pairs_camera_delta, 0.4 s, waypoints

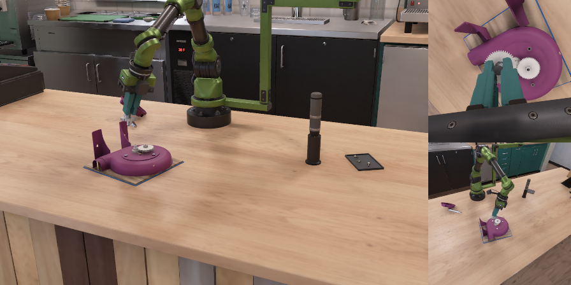R -252 -99 1507, -31 81 50, 82 -4 57, 11. Camera 614, -2 -93 -36

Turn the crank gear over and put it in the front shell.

position x=+20 y=+49 z=-8 rotation rx=+7.2 ry=-13.4 rz=-7.8 grip=-3
